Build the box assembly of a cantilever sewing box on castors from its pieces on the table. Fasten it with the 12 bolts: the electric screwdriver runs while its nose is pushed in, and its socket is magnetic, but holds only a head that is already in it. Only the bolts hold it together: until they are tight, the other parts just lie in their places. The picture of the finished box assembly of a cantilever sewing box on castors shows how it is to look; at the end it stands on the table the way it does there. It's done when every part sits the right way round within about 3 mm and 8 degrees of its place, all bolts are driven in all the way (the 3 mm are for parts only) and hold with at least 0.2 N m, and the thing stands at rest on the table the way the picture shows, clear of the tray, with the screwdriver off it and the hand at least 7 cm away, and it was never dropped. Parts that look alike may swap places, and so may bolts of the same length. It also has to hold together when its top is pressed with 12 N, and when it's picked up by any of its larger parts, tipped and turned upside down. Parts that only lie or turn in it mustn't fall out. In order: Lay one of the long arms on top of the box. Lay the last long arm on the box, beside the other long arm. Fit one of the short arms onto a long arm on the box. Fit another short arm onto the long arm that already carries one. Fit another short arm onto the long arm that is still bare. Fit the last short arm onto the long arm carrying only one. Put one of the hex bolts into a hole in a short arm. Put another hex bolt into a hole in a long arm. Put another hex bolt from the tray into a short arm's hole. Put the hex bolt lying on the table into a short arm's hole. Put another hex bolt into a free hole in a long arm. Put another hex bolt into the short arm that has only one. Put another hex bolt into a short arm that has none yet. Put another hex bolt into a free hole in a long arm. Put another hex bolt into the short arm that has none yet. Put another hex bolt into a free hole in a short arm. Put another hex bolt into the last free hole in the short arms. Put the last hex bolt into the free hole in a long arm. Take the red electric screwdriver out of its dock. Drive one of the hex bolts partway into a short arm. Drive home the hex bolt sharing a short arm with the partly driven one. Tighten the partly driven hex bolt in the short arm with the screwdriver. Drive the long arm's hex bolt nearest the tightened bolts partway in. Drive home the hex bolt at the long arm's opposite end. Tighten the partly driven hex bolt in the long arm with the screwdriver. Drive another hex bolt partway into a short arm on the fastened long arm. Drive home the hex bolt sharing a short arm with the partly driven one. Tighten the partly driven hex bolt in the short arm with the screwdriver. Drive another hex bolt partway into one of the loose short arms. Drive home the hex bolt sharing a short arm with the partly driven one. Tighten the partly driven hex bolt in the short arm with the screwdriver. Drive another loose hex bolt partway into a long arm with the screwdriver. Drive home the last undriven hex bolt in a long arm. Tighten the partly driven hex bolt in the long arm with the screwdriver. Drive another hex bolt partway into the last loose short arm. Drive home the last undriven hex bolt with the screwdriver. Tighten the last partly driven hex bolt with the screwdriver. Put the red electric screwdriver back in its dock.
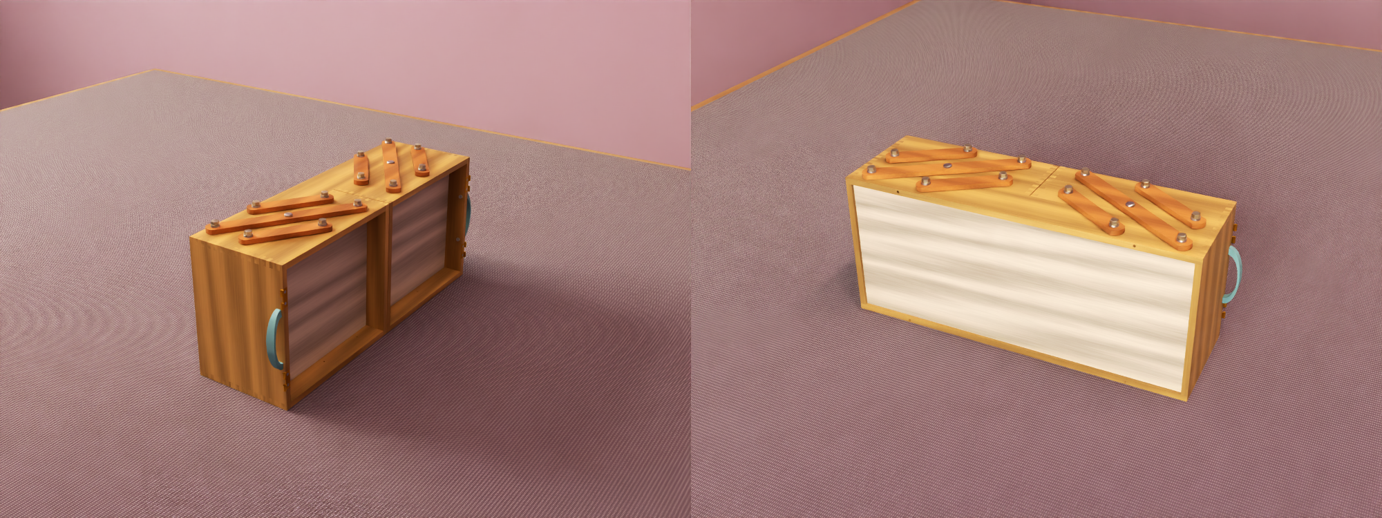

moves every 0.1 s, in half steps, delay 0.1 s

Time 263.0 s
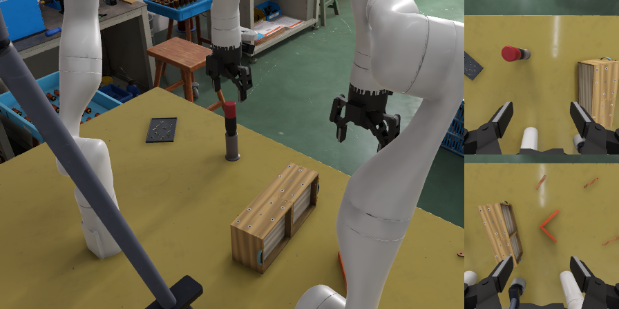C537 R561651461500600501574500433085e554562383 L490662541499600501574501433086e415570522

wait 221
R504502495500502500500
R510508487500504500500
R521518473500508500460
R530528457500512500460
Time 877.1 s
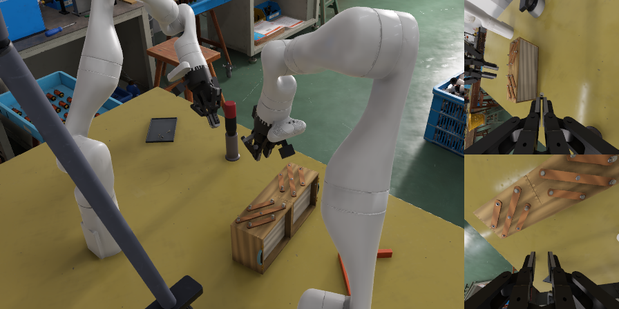C537 R511679496486595529411501454020e545568406 L480681536533567434435567536003e434578531

L534498455480474520500
L534500455480476520500
L533500457480476520500
L534500455479476521500
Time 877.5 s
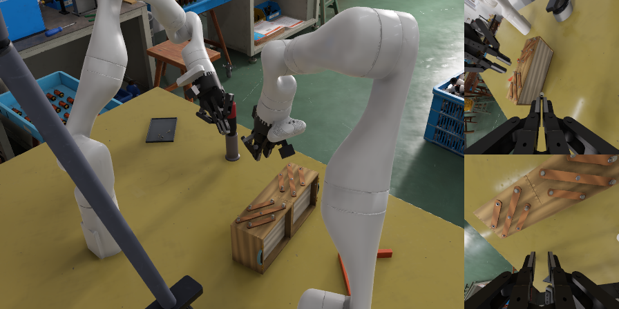C537 R511679496486595529411501454020e545568406 L487681527536562430421560513003e439578528

L534498455479476521500
L537498455479478521500
L536498457479478521500
L537500455476478522500
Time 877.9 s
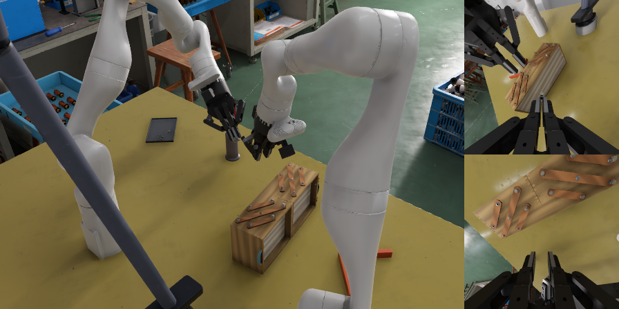C537 R511679496486595529411501454020e545568406 L495681518538557427412547490003e443578526

L536502457477478523500
L533504457477480523500
L532504459479480521500
L528514461477480523500
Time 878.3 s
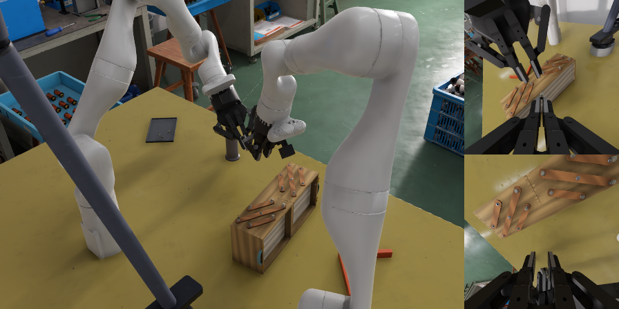C537 R511679496486595529411501454020e545568406 L503681509541551424409528470003e448580525

L525520464477482523500
L520528470479484521500
L518526476482486517500
L514520485487490513500
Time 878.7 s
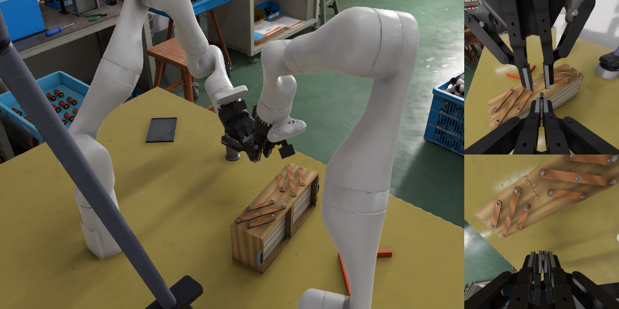C537 R511679496486595529411501454020e545568406 L508686502543546422411508456003e454583526

L507512490491494508500
hold
L501502498500498500500
hold
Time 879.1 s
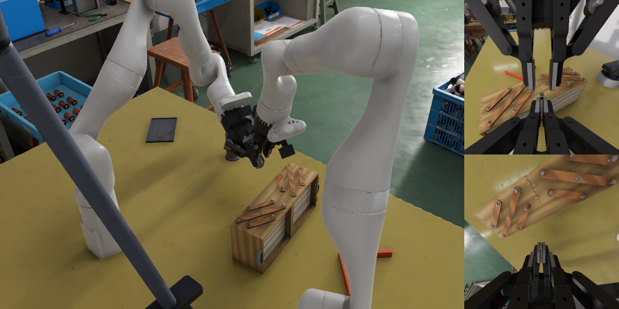C537 R511679496486595529411501454020e545568406 L509689500544543421412500452003e457587527

hold
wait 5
R500502500
R499504502
R499508502500500500493
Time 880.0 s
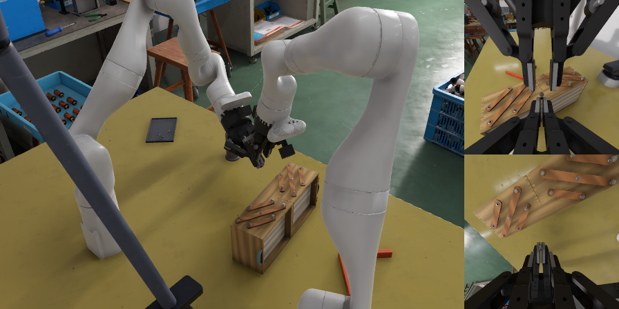C537 R511679496486595529411501454020e545568406 L509689500544544422413501451003e457586527

R499510504
R499514504
R499516504
R498514503
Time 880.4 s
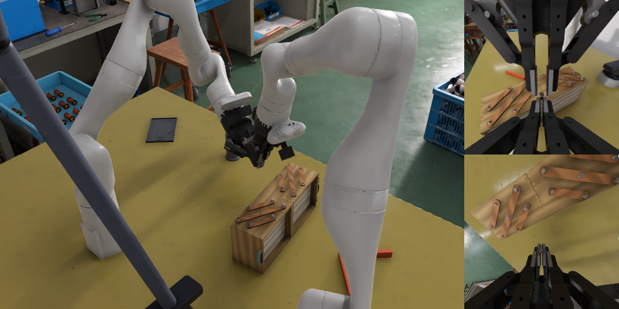C537 R511681496486595529411501454013e545569408 L509688500544544422413501451003e457586527

R499508502
R499504502
R500502500
R500502500
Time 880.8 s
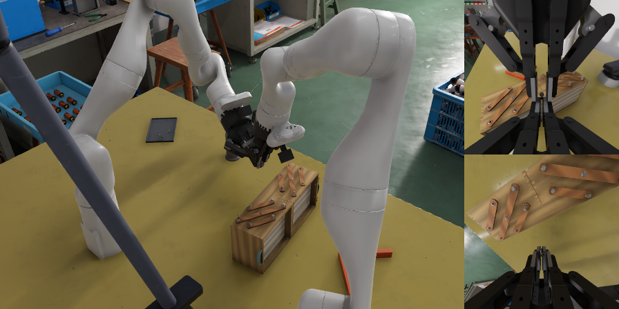C537 R511683497486595529411501453013e545569409 L509688500544544422413501451003e457586527

hold
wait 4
R500500500500500500496
hold
R500500500500500500493
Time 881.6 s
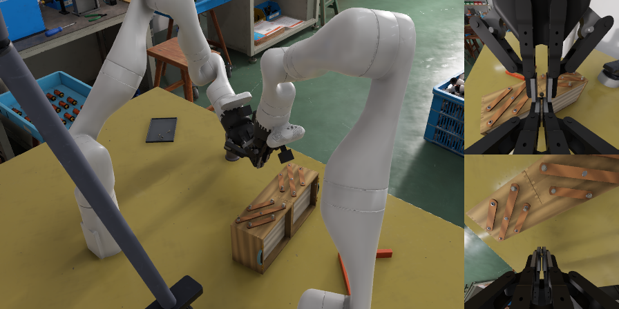C537 R511683497486595529411501454013e545569409 L509689500544544422413501451003e457586527

hold
hold
hold
R500500500500500500497
hold
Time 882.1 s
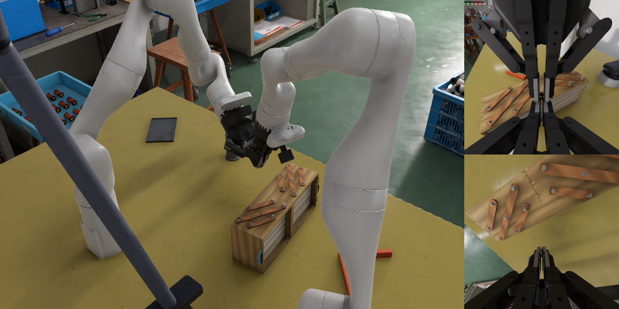C537 R511683497486595529411501454006e545569409 L509689500544544422413501451003e457586527

hold
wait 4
L500500500500500500524
hold
hold
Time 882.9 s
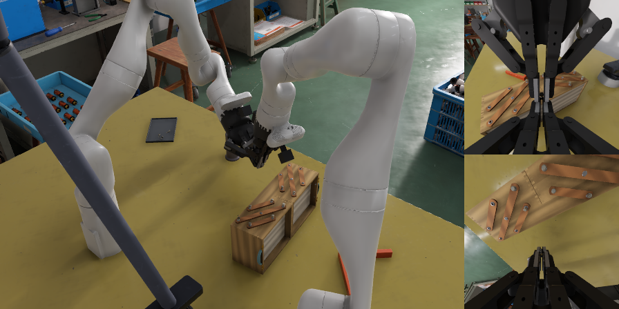C537 R511683497486595529411501454006e545569409 L509689500544544422413501451003e457586527

hold
hold
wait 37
L499500502
R502500497 L495502506
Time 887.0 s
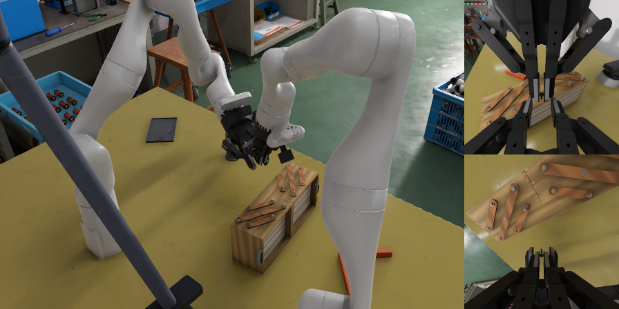C537 R511683497486595529411501454006e545569409 L509689500544544422413501451030e457586527

R506498495 L491502516500500503500
R520498490 L485496526501498506500
R536500490 L483482532500496510500
R558504489499500502500 L482466534499494517500
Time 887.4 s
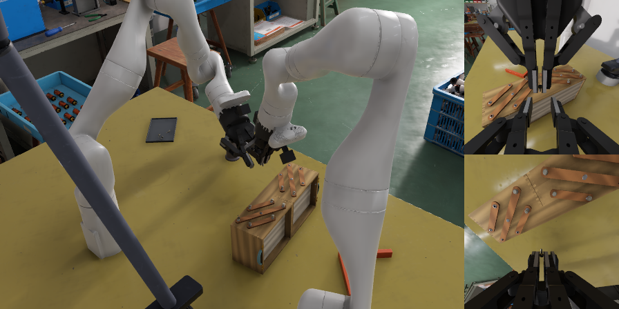C537 R512683496486595529411501453006e545569408 L507688503543545422413500451030e456586528

R573508493 L480452533502494524500
R589512495499500504500 L475446536503492530500
R586514496 L466452545502488534500e485470463
R570516498 L459468554502486537500
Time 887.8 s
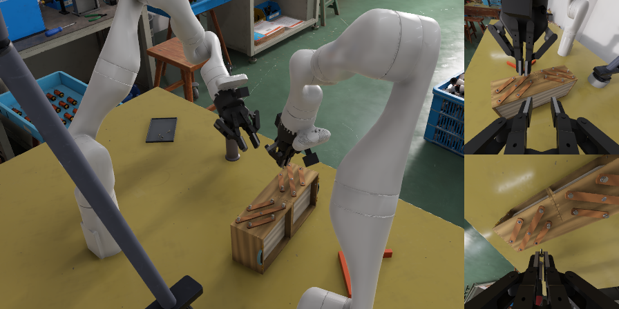C537 R527684494484595528412499453006e553569405 L503680511540552425417486446030e451580522

R541518496499500502500 L454482560502486537500
R521516499 L450494565502486534500
R510512500 L447502570503486532500
R502508501 L447504570505486534500
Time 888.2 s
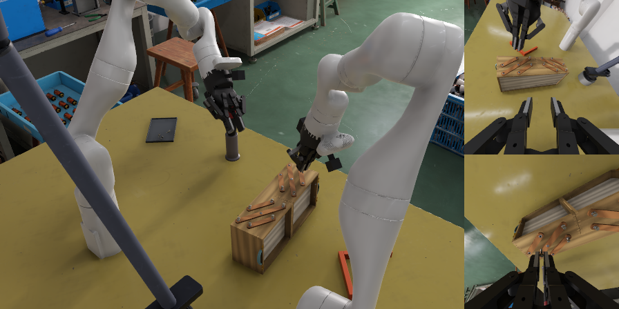C537 R537688494483594528411498454006e560571405 L493675523533563430429468437030e450577519

R500506500 L445502572505484534500
L444500573507482533500
L443502575507482533500
L446502574507482533500
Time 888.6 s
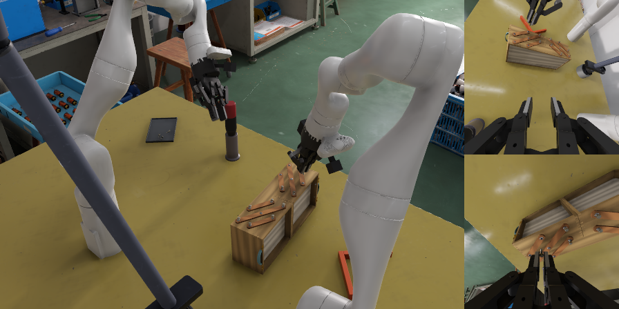C537 R537689494483595528411498454006e560571406 L482675538525572436447455428030e449579522

L447506576507480533500
L447504576509480532500
L449506574510480530500
L449506570511480528500
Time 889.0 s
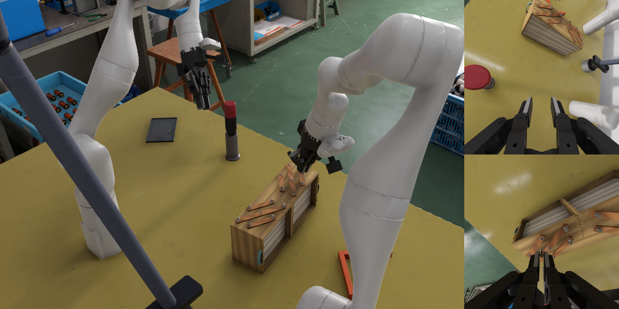C537 R537689494483595528411498454006e560571406 L470676554516581443469449419030e450582527

L452504566511478526500
L452506566511478526500
L452514566512478527500
L454528560512478527500
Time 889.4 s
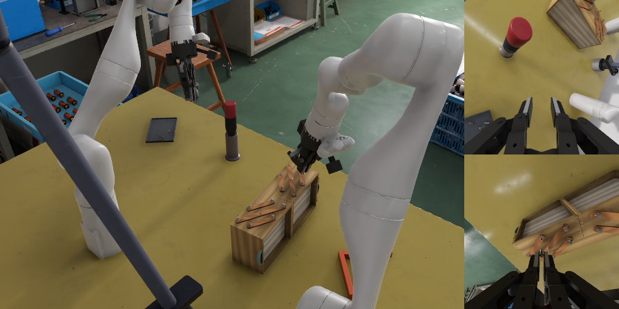C537 R537689494483595528411498454006e560571406 L460677569508587451493452413030e451586532

L456542557513476525500e521528519
L464554548515476524500
L467560543516478522500
L466566542517476523500
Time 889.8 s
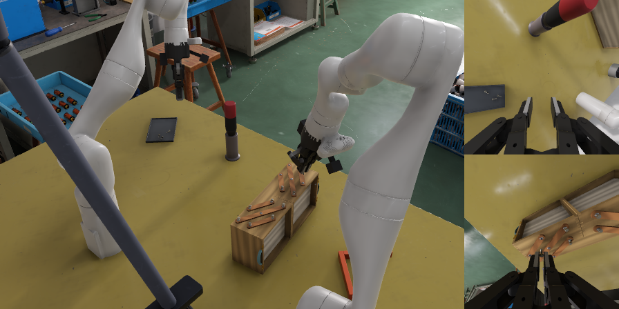C537 R537689494483595528411498454006e560571406 L450684581499592460516461410030e455592537

L463568545517474523500
L464570548519474522500
L462570549520474520500
L464570548520474520500
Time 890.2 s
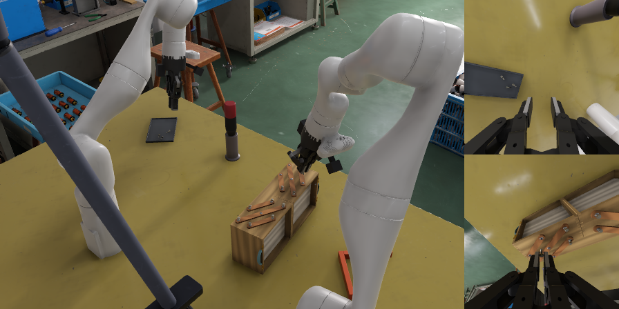C537 R537689494483595528411498454006e560571406 L443698590490595470538476411030e460599540

L464568548520474520500
L466566545519476517500
L471562538519480515500
L481554525513486510500
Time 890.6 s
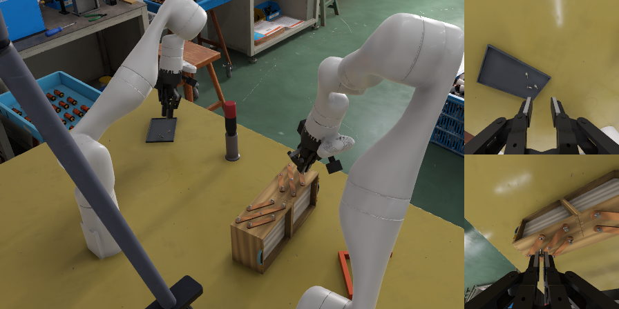C537 R537689494483595528411498454006e560571406 L435713600482596480557493418030e464608544

L491544516508492506500
L495528506
L500518500
hold
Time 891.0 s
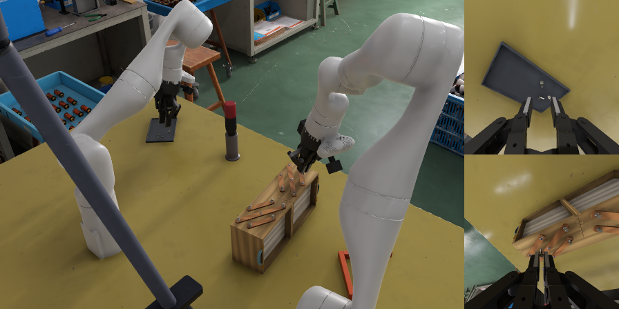C537 R537689494483595528411498454006e560571406 L431722604478596484563502422030e467614547

hold
L500500500
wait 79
L500500500500500500481
hold
hold
hold
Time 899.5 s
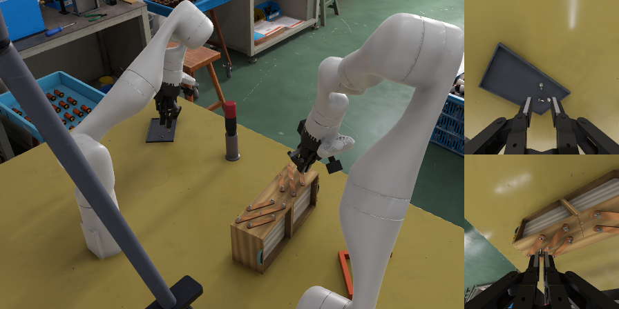C537 R537689494483595528411498454006e560571406 L432723604478596485563502422030e467615546

hold
hold
hold
L500502500
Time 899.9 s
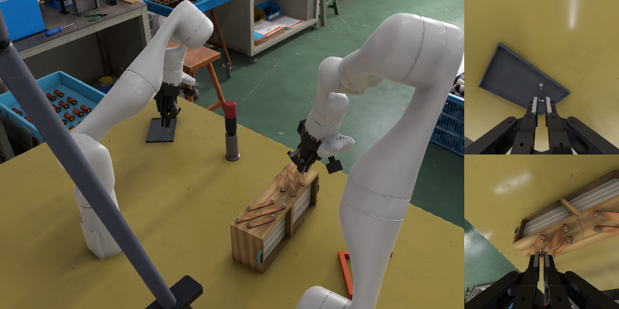C537 R537689494483595528411498454006e560571406 L432723604478596485563502422011e467615546

L500506500
L501514498500498500500
L501520498
L501522498500498500500
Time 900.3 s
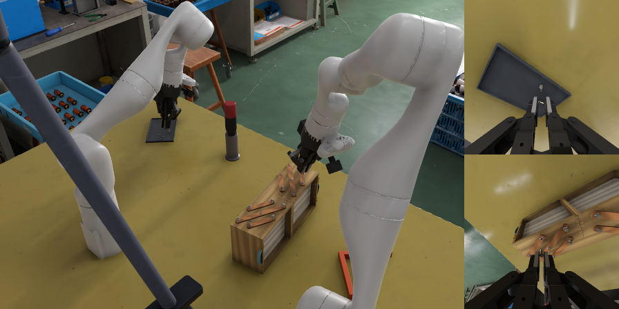C537 R537689494483595528411498454006e560571406 L432725604478596485563502422011e468615547

L500520500500498500500
L499516502
L499512502
L500508500
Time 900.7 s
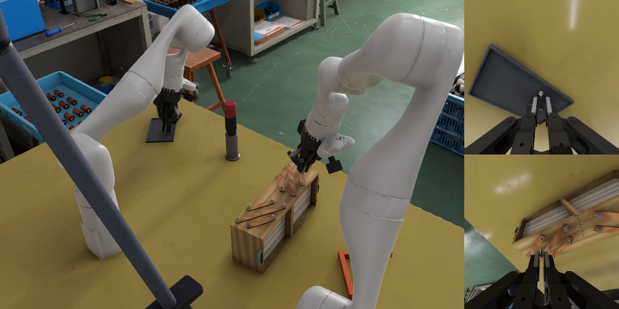C537 R537689494483595528411498454006e560571406 L432729604478596484564502423011e468618548

hold
hold
L500502500500500500496
hold
hold
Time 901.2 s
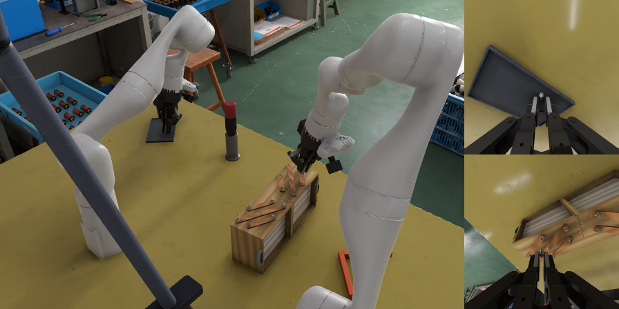C537 R537689494483595528411498454006e560571406 L432729604478596484564502423011e468618548

hold
L501498498
hold
L500502500
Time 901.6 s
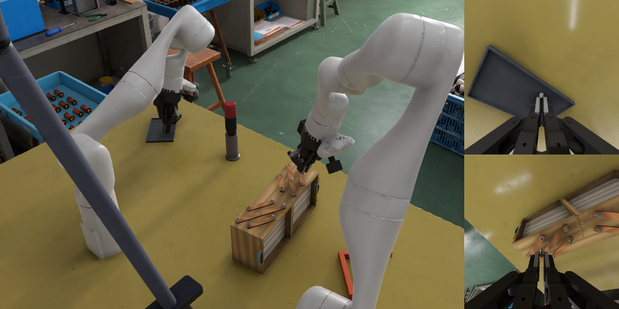C537 R537689494483595528411498454006e560571406 L432729603478596484564502423003e468618548

hold
hold
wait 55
R501506498
R501512498
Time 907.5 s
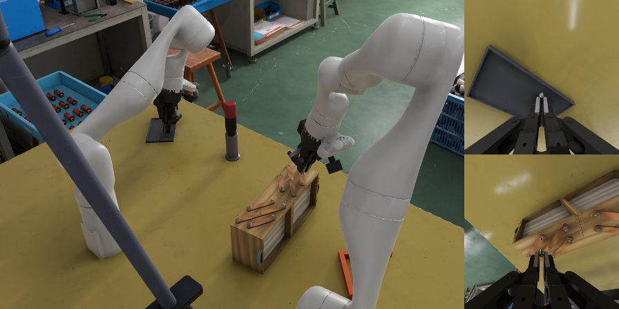C537 R537689494483595528411498454006e560571406 L432729604479596484564502423003e468618548

R500516497
R498514499
R498514499
R500514500
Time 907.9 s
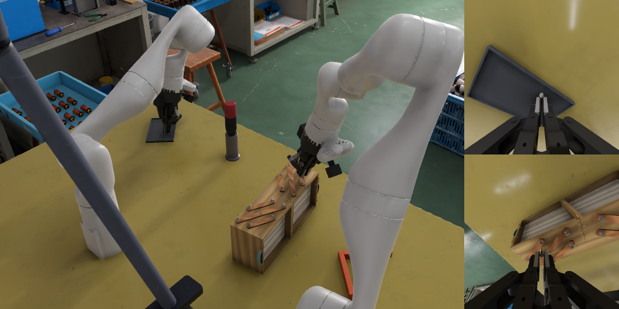C537 R537692493483595528411498454006e560572407 L432729604479596484564502423003e468618548

R500514500
R500514500
R500516500
R498514499
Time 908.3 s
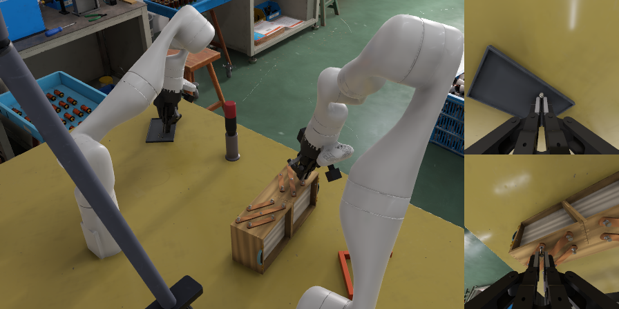C537 R537695493483595528411498454006e561573408 L432729604479596484564502423003e468618548

hold
hold
hold
hold
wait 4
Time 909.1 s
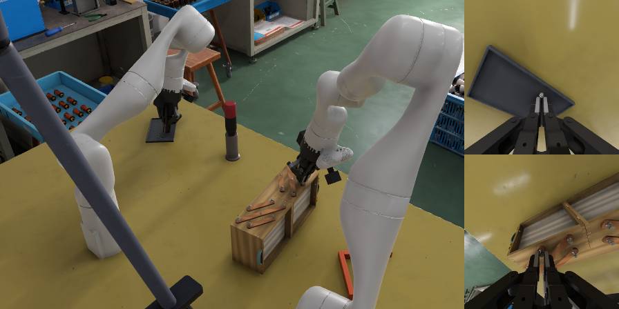C537 R537696493483595528411498454006e561573409 L432729604479596484564502423003e468618548

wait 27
R500500500500500500507
hold
hold
hold
hold
